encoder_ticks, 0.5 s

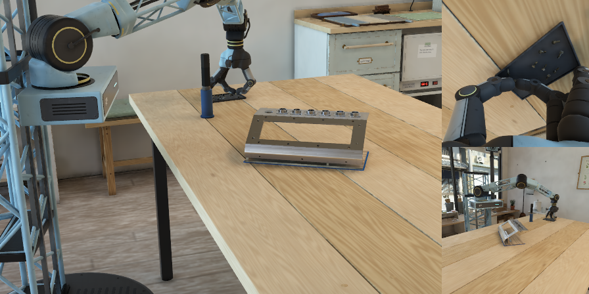R joints -33 73 49 62 -51 63 -77, 553 728 18, -1 5 -100, -92 40 3, 0, tips 0 -13 158, 30 117 164, 0 10 160, -30 119 162. Torso joints 459. Camera 409 -1680 579, 3 95 -31, 100 -4 -3
1670,2877,2609,2749,1468,2763,1175,0,0,-13,158,30,117,164,0,10,160,-30,119,162,459

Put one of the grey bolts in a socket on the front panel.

1605,2969,2607,2495,1608,2950,1468,0,0,-12,157,30,114,165,0,7,159,-30,119,162,467
